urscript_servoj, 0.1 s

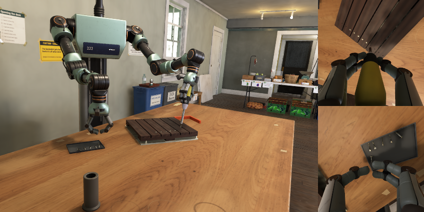R joints 38 -11 52 -9 -90 114, 604 -136 815, 0 0 -100, -29 -96 0, 5, tips 0 -12 129, 12 10 130, -12 10 130. L joints 44 14 64 25 -104 -66, 642 304 955, 10 -24 -96, -43 87 -26, 23, tips 0 21 146, 12 -18 146, -12 -21 146. Torso joints 761. Base. Camera 1579 -377 1168, -85 48 -21, 48 88 5
servoj([0.6601, -0.1900, 0.9064, -0.1501, -1.5710, 1.9851]) # right
rq_move(246) # right
set_thumb([0.000, -0.012, 0.129]) # right
set_index([0.012, 0.010, 0.130]) # right
set_middle([-0.012, 0.010, 0.130]) # right
servoj([0.7765, 0.2486, 1.1157, 0.4417, -1.8152, -1.1553]) # left
rq_move(209) # left
set_thumb([0.000, 0.021, 0.146]) # left
set_index([0.012, -0.018, 0.146]) # left
set_middle([-0.012, -0.021, 0.146]) # left
set_torso([0.761])
set_base([0.000, 0.000, 0.0000])

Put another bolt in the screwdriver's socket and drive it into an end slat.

servoj([0.6584, -0.1900, 0.9095, -0.1503, -1.5723, 1.9842]) # right
rq_move(245) # right
set_index([0.012, 0.010, 0.131]) # right
set_middle([-0.012, 0.010, 0.131]) # right
servoj([0.7738, 0.2440, 1.1023, 0.4275, -1.8033, -1.1600]) # left
rq_move(239) # left
set_thumb([0.000, -0.002, 0.136]) # left
set_index([0.012, -0.001, 0.140]) # left
set_middle([-0.012, -0.003, 0.139]) # left
set_base([0.000, 0.000, -0.0004])
